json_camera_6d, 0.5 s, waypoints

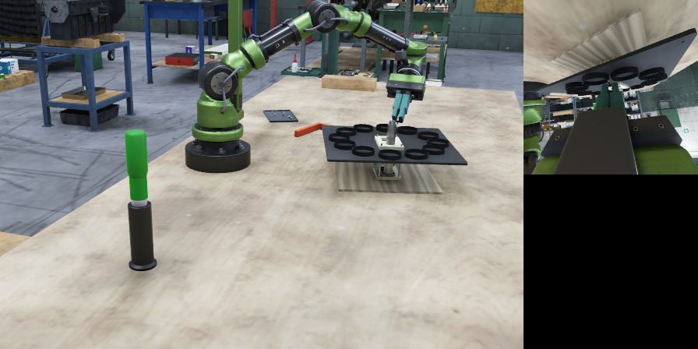R 356 -153 1599, -31 85 -43, 92 15 -38, 6. Camera 504, 1 -94 -33
{"arm": {"position": [0.356, -0.153, 1.599], "rotation": [0.255, 0.512, 0.820, 0.915, 0.147, -0.376], "gripper": 0.006}}

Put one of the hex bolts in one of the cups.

{"arm": {"position": [0.356, -0.145, 1.598], "rotation": [0.255, 0.512, 0.820, 0.915, 0.147, -0.376], "gripper": 0.000}}
